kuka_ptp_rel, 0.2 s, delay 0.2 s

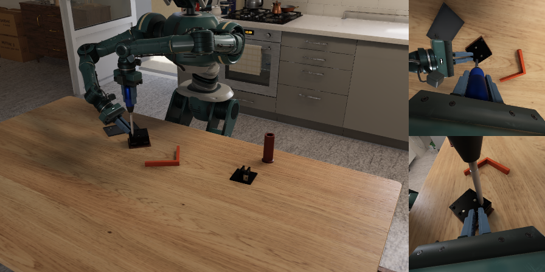R joints 70 41 -96 91 -53 43 -77, 441 -41 823, -11 78 -62, 99 15 1, 9. L joints 104 12 -102 89 -76 82 -107, 449 -8 968, 0 -1 -100, 2 100 -1, 35. Torso joints 367. Base. Camera 1525 1064 1551, -74 -49 -45, -55 83 0

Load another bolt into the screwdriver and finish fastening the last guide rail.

R: GRIP(9.3)
L: PTP_REL {A1 -0.12, A2 -0.03, A3 -0.08, A4 0.04, A5 -0.12, A6 -0.12, A7 0.06}
L: GRIP(0.0)
